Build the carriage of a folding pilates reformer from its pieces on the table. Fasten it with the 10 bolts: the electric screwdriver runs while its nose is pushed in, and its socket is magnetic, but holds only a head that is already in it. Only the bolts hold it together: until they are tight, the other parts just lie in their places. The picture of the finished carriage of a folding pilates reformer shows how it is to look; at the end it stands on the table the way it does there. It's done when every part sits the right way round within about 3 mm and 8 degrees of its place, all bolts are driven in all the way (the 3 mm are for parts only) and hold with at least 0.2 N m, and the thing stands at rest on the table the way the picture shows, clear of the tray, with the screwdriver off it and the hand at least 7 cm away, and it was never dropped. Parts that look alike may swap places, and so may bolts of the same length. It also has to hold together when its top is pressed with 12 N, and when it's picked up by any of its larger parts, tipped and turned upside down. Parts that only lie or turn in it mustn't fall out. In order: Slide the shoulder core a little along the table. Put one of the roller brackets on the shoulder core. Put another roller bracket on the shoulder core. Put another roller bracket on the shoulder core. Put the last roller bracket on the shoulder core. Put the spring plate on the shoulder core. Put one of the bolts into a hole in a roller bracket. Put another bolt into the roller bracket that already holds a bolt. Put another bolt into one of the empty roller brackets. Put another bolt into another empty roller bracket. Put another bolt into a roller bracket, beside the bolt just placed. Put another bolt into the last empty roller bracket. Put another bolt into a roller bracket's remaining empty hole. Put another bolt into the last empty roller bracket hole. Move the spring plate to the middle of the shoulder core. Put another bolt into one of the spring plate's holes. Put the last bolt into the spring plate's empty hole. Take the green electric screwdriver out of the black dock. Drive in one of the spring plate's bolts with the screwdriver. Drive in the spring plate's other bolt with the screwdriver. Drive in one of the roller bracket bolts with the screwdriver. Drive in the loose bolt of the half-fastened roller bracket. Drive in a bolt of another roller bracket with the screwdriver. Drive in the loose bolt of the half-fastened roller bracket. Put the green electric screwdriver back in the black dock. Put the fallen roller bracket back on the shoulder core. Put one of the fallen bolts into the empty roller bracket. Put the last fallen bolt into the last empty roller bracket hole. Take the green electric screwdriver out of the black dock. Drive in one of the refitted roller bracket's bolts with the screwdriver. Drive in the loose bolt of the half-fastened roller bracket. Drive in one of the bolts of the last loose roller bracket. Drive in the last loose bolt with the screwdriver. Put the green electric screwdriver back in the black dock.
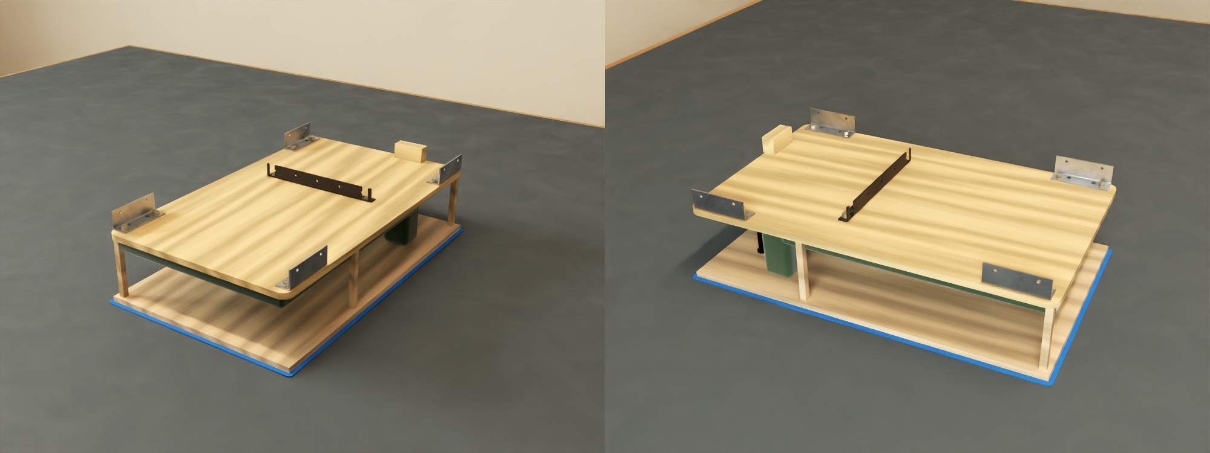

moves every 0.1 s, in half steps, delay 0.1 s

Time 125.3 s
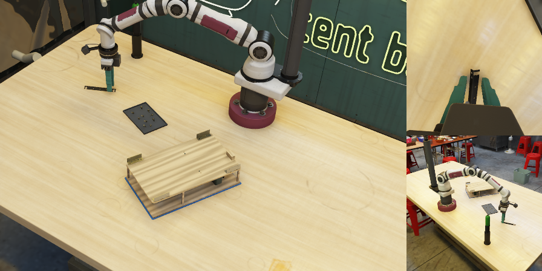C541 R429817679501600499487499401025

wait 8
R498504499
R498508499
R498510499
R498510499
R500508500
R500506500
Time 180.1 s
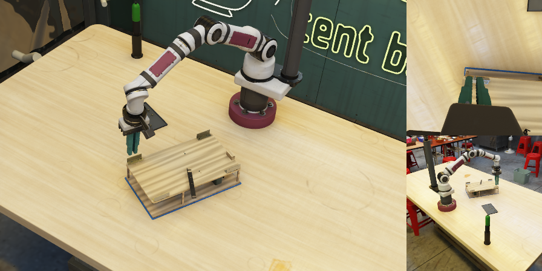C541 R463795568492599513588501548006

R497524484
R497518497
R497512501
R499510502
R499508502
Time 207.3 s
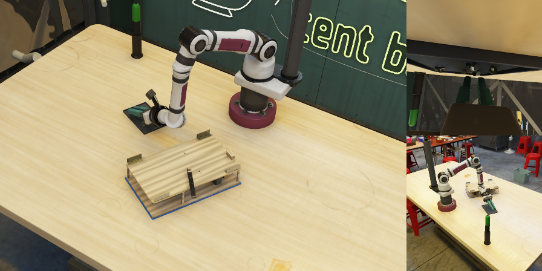C541 R453815646438543565427497432011

R502504501498504499500
R502508501498506499500
R502506501
R500504500500502500500
R500504500
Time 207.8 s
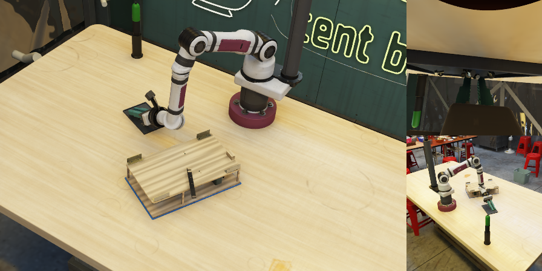C541 R453816646440544567424496435011

R500504500500500500489
hold
hold
hold
hold
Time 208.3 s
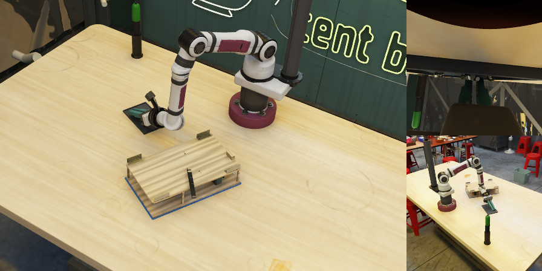C541 R453817646440544567424496435006

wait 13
R500498500
R500494500
R500490500
R501486498
R501482496499500502500
R504470482499496502500
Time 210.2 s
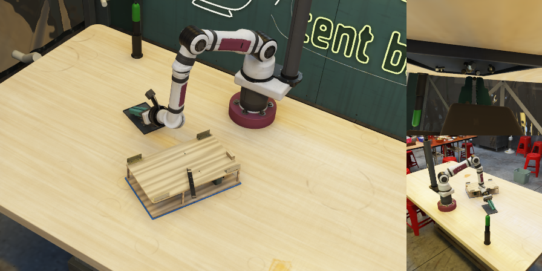C541 R453814645440544567424496435006

R511454463497492501500
R518444443495494502500
R521442429493498502500
R522444419489504500500
R527448412482512496500
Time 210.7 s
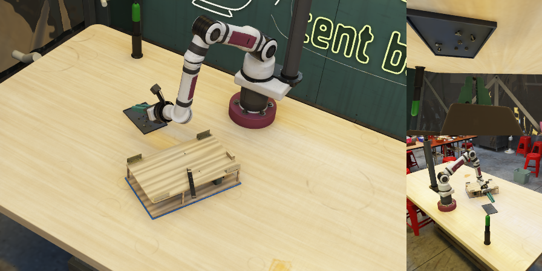C541 R458802633437546562427492432006

R528456408477516492500
R529464406472518488500
R528472404467518484500
R529480400462516480500
R529486400461514478500
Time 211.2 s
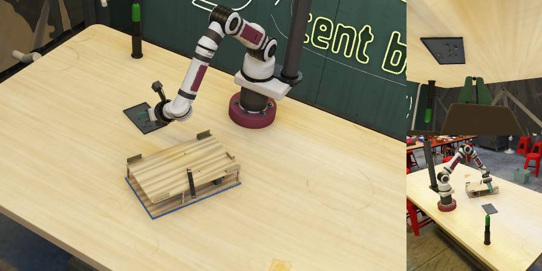C541 R465791609451565558417485446006

R531490401459512473500
R531494401457510470500
R530498398458508468500
R530500396458506468500
R531504394457504466500
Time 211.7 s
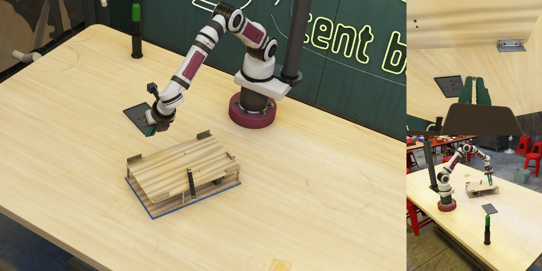C541 R472789584475590534409490459006

R530506396455500465500
R530508396454498467500
R530510396457496470500
R530510398461494473500
R529510400465492479500
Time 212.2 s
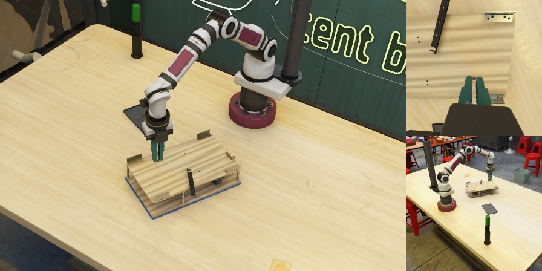C541 R480792558502600500408502460006

R527512399471488486500
R524516415479488493500
R517524440488492498500
R510526465494496500500
R505522485498498499500
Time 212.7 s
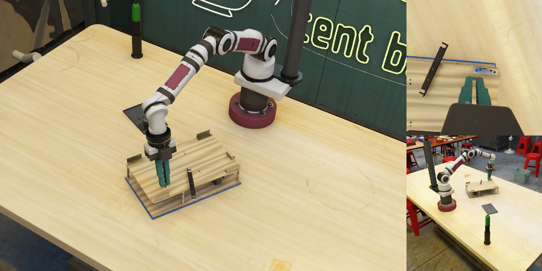C541 R486796538512598484412502452006

R502516494
R499510497
R501508498
R500506500
R500506500
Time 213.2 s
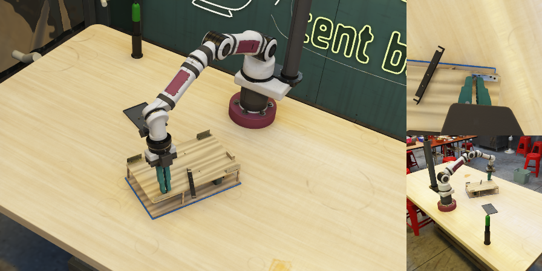C541 R486800537512598483413502452006

hold
R500502500
hold
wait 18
R500500500500498500500
R500502500504494501500
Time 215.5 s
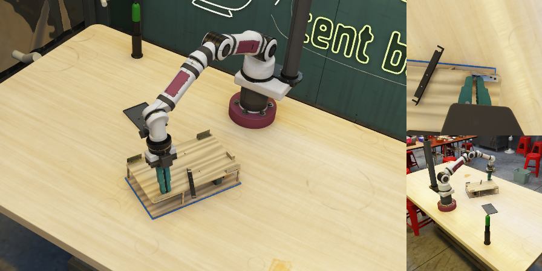C541 R486800537512598483413502451006

R499502497508492503500
R499504497
R501506498
R500506500
R500506500
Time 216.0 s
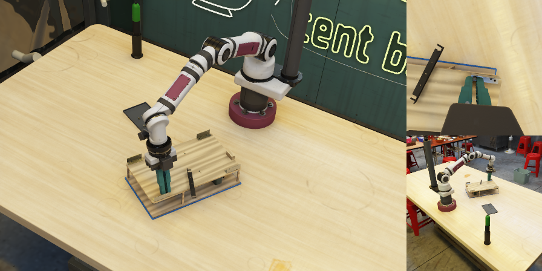C541 R486801537511599487415503448006

R500506500
R500504500
hold
R500502500
hold
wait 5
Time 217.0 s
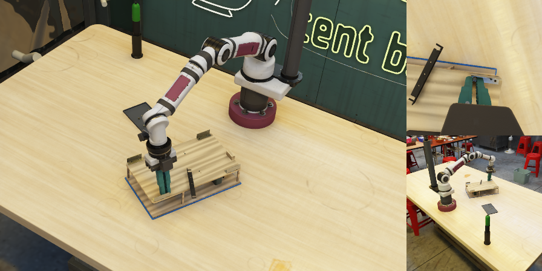C541 R486802537511598487415503448006

R500502500500500500515
R500502500500500500505
hold
hold
hold
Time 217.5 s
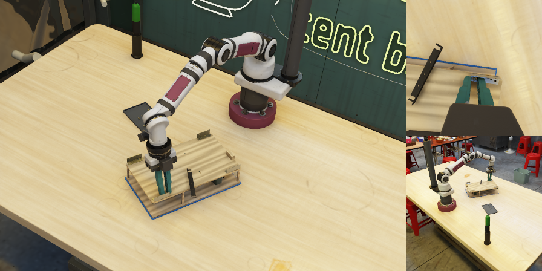C541 R486802537511598487415503448011

R500498500
R500496500
R499492502
R499490504
R497490503
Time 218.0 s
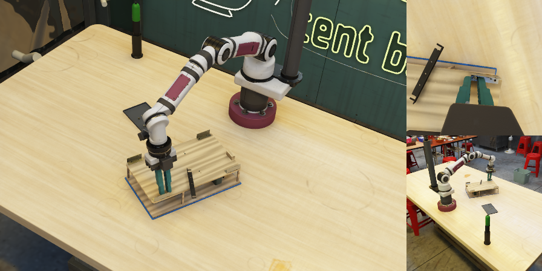C541 R486801537511598487415503448011

R497490503
R499492504
hold
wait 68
R500498500
R499490504
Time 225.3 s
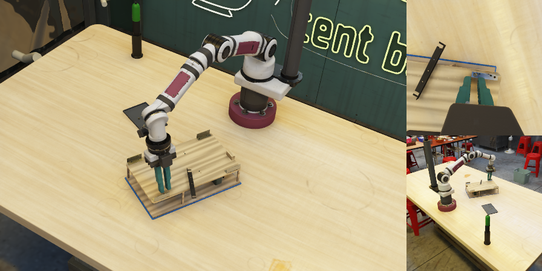C541 R486800538511598487415503448011

R497482516
R489478543503498503500
R484480571506496508500
R479484590511494517500
R477488600517490525500
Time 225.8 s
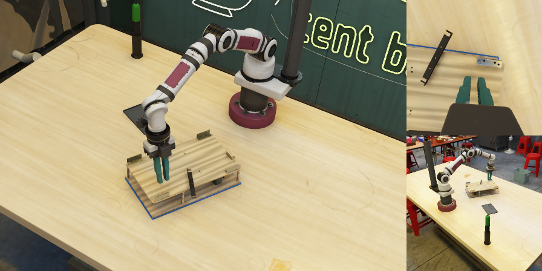C541 R484795546509599488415501447011

R477488602523488531500
R477490602526486535500
R477492602528486535500
R478494605530486534500
R478496605532486535500
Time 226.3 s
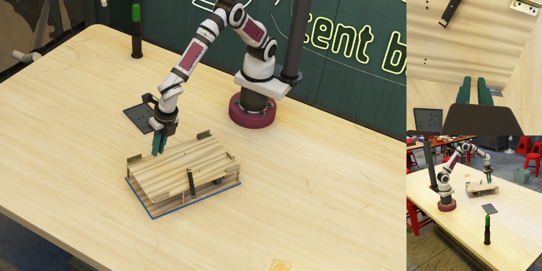C541 R478792571482598505423489438011

R479500603534486535500
R479504603534488535500
R478508605535488533500
R479512603535488533500
R478520598535490533500
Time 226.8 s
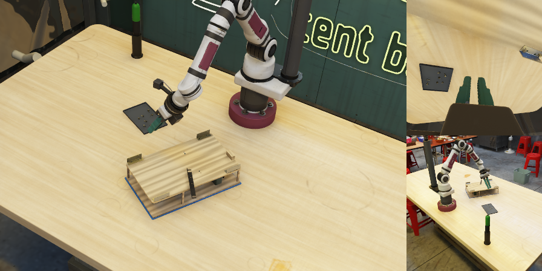C541 R473792597453584526435486426011

R479528596535490533500
R478536592536490532500
R480544586532492528500
R482552581527494524500
R484556575521496518500
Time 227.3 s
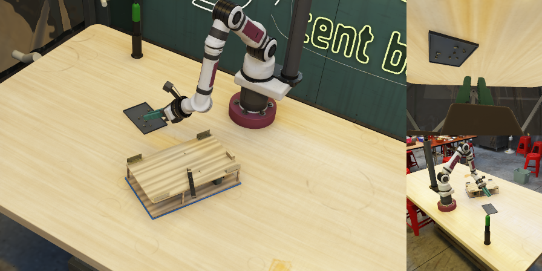C541 R468800621430558542445493417011

R489556562513498511500
R494546540506500506500
R497534520
R499524508
R501516503
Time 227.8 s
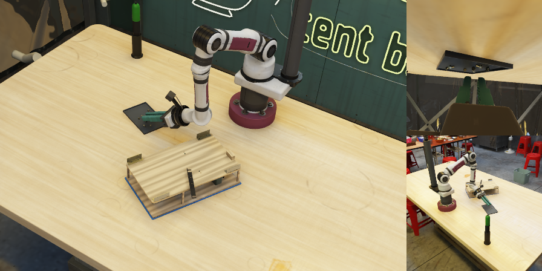C541 R466813634424546546447497415011

hold
hold
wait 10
R500502500
R499504502498502499500
R501506503497504501500
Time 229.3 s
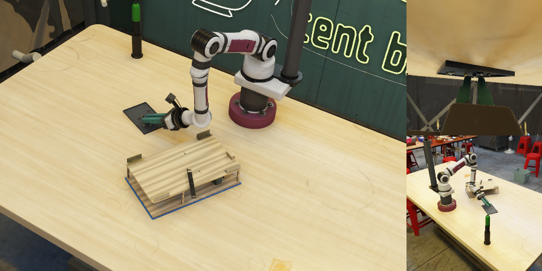C541 R466815634424546546447497415011

R502506501
R500506500
R500504500
R500502500
hold
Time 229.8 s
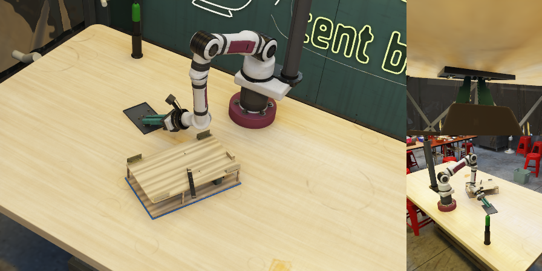C541 R466817635425546547445496416011

R500502500500500500489
hold
hold
hold
hold
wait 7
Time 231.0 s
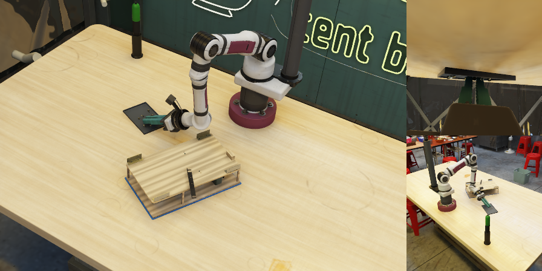C541 R466817635425546547445496417006

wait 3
R500500500
R500498500
R500496500
R500492500
R500488500
R501484498
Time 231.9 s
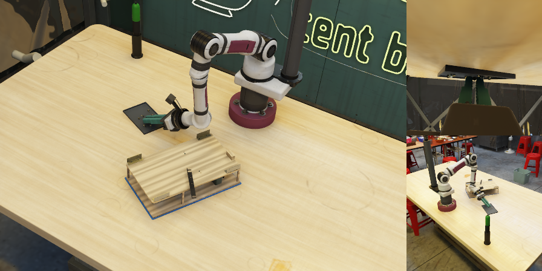C541 R466816635425546547445496416006

R504478495
R517464483496500499500
R530450468493502495500
R541440455487504489500
R549438445479506482500
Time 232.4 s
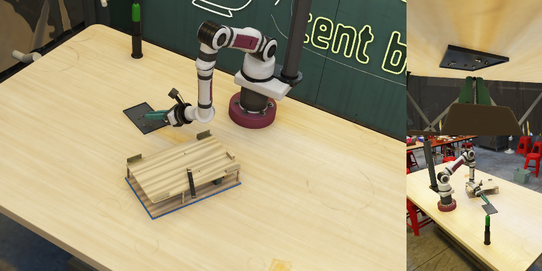C541 R469808631426549545445494417006

R555444441471506475500
R558452438466508471500
R559460434464510468500
R561466428464512468500
R564476425464512468500
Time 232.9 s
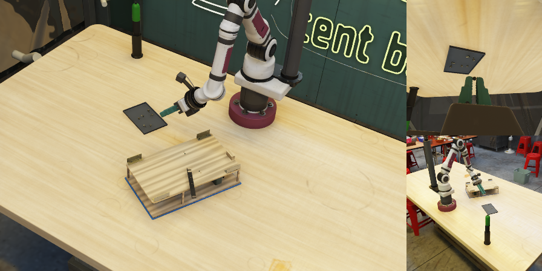C541 R482795618438570536440487421006

R567484424465512467500
R567490424466512465500
R568496422464512464500
R570500421466512463500
R570502423466514463500
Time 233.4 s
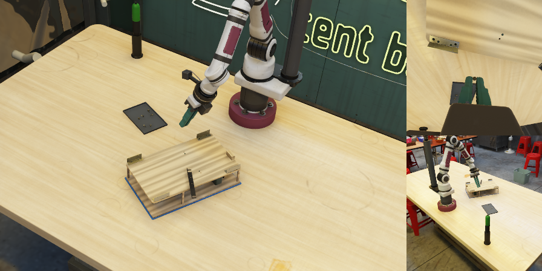C541 R500790598467593514426484435006

R570506423469514462500
R568508422469514462500
R570510421471512462500
R570510423474512465500
R569514425481510474500
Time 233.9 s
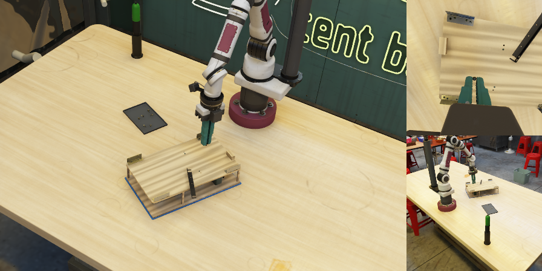C541 R517792579498600491415494447006

R563516431487506483500
R546522448491502488500
R528524469
R514522484
R507516492
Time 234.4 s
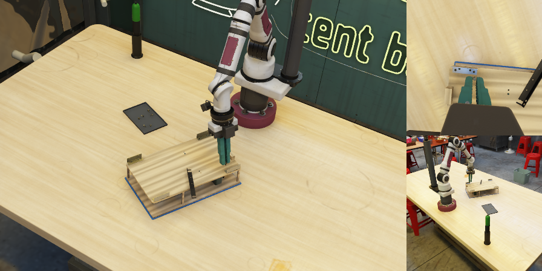C541 R531797564512598481413501451006

R501512498
R500508500
R500506500
R500506500
hold
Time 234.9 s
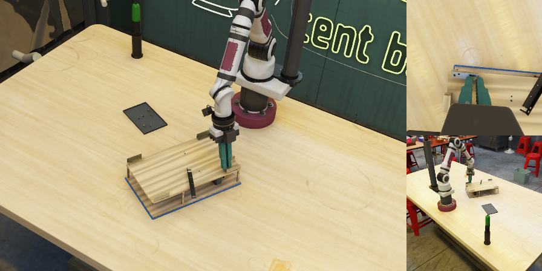C541 R531800563512597481413501451006

R500504500
hold
hold
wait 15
R500502500502498501500
R500506500502496501500
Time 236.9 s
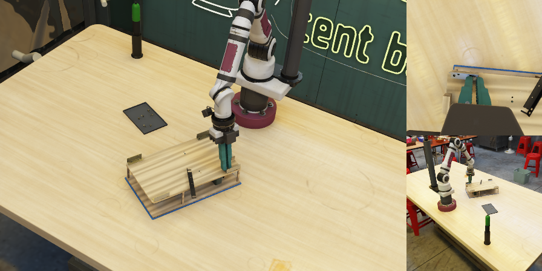C541 R531801563512597481413501451006

R500508500
R500506500
R500504500
R500504500
hold
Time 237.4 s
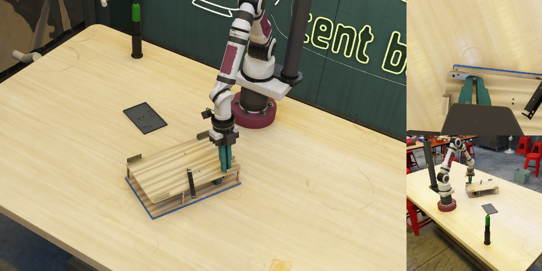C541 R531802563512598482413501450006

hold
hold
hold
hold
hold
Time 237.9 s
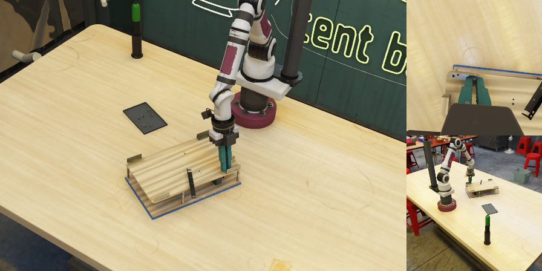C541 R531802563512598481413501450006

hold
hold
R500502500500500500515
R500502500500500500506
hold
R500502500
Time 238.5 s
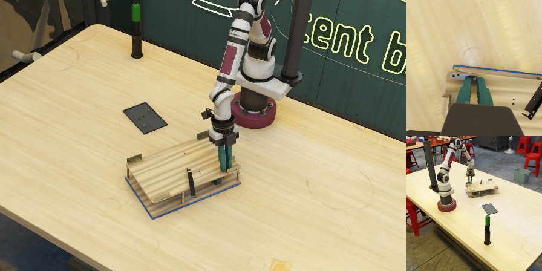C541 R531802563512598481413501450017

hold
hold
hold
R502500501
R500496500
R499492502
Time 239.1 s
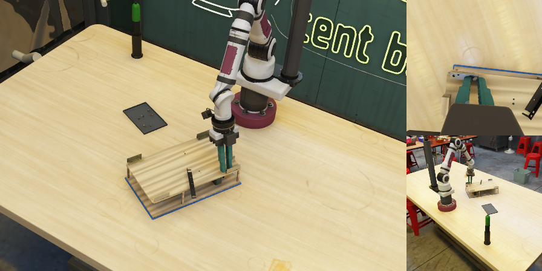C541 R532802564512598481413501450012

R497490501
R499490504
R499490504
R499492504
hold
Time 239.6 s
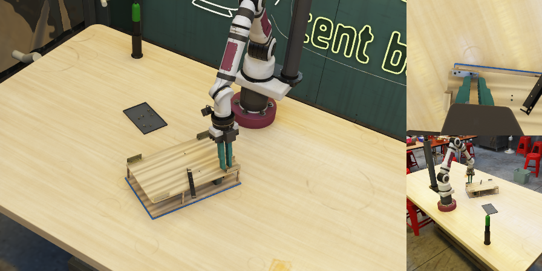C541 R531800564512598481413501450012

hold
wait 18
R497492501
R494484506
R476480526504500501500
R454482547508500503500
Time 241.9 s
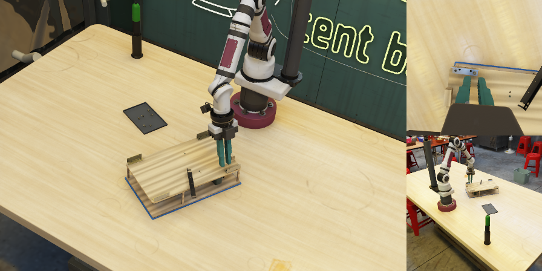C541 R530797565512598482413501450012

R438484563514500507500
R430488573523502512500
R426490578532502518500
R425492580538502520500
R423492579541502523500
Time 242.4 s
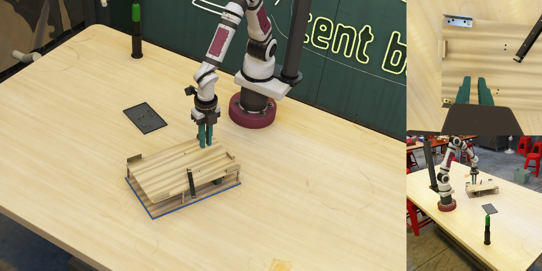C541 R513793583503600499413502451012

R425492580541502523500
R425496580541502523500
R425500580542502525500
R423504579542502525500
R423506579542502525500
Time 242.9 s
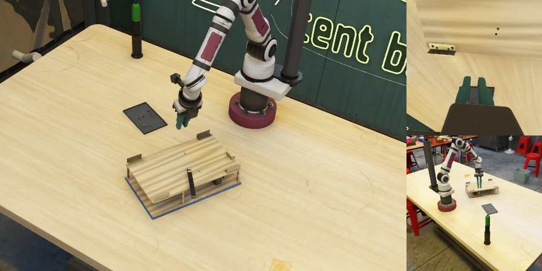C541 R494792603485593533411502454012

R426510578540502525500
R427516576540502525500
R427524574540500525500
R430530573540500525500
R431538569538500524500
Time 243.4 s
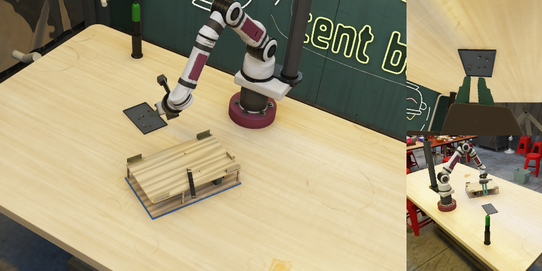C541 R476796622470572562410500456012

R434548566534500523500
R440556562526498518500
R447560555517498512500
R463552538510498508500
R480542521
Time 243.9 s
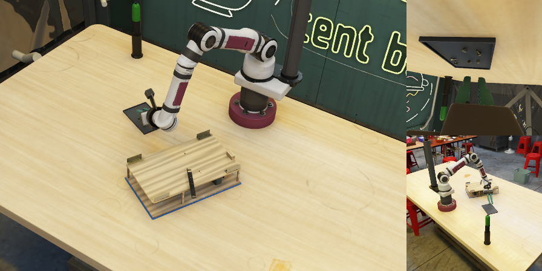C541 R460809637462551577410498457012

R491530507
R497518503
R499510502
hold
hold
